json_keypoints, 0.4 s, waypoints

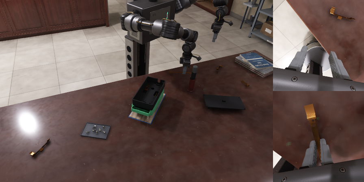R 449 -37 53, -1 0 -100, 67 -74 -1, 10. L 449 300 211, 0 0 -100, 34 -94 0, 50. Base. Camera 1165 -1140 922, -58 51 -64, 66 75 0
{"right": {"points": [449.9, -37.4, 172.8, 438.7, -25.7, 52.9, 458.9, -48.2, 52.7]}, "left": {"points": [449.5, 300.7, 331.3, 461.3, 267.4, 211.3, 437.1, 333.4, 211.2]}, "base": [0.0, 0.0, 0.000]}

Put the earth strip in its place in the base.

{"right": {"points": [454.9, -136.7, 258.3, 446.2, -134.5, 138.2, 452.4, -153.5, 139.1]}, "left": {"points": [449.6, 300.5, 331.2, 461.3, 267.3, 211.3, 437.1, 333.3, 211.2]}, "base": [0.3, 0.0, 0.000]}
